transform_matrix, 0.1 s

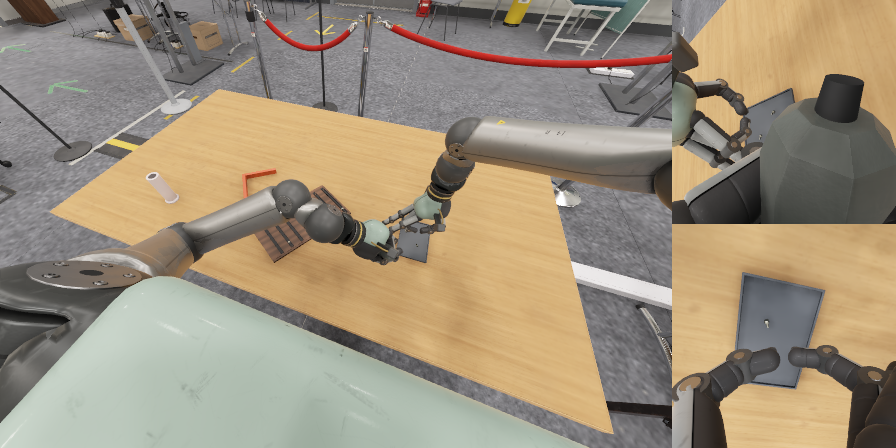R 550 -76 73, -14 4 -99, -30 95 8, 6, tips 0 -12 129, 23 103 129, 0 11 130, -23 98 133. L 434 -29 135, 35 -70 -62, -75 18 -63, 0, tips 0 4 140, 23 33 49, 0 18 74, -23 33 49. Base. Head 20 55. Camera 123 26 641, 54 20 -82, 35 -94 0
right matrix: -0.944 -0.302 -0.137 0.550 -0.309 0.950 0.036 -0.076 0.119 0.076 -0.990 0.073; gripper: 0.006; thumb: 0.000 -0.012 0.129; index: 0.023 0.103 0.129; middle: 0.000 0.011 0.130; ring: -0.023 0.098 0.133
left matrix: -0.558 -0.752 0.351 0.434 -0.688 0.182 -0.703 -0.029 0.465 -0.633 -0.619 0.135; gripper: 0.000; thumb: 0.000 0.004 0.140; index: 0.023 0.033 0.049; middle: 0.000 0.018 0.074; ring: -0.023 0.033 0.049
base: 0.000 0.000 0.000
head: 0.354 0.959

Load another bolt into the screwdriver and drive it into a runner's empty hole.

right matrix: -0.948 -0.290 -0.127 0.552 -0.294 0.956 0.014 -0.089 0.118 0.051 -0.992 0.040; index: 0.023 0.102 0.129; middle: 0.000 0.010 0.130; ring: -0.023 0.102 0.129
left matrix: -0.376 -0.823 0.426 0.490 -0.653 -0.091 -0.752 0.010 0.658 -0.561 -0.503 0.170; thumb: 0.000 -0.003 0.137; index: 0.017 -0.012 0.021; middle: 0.005 -0.011 0.021; ring: -0.017 -0.014 0.020
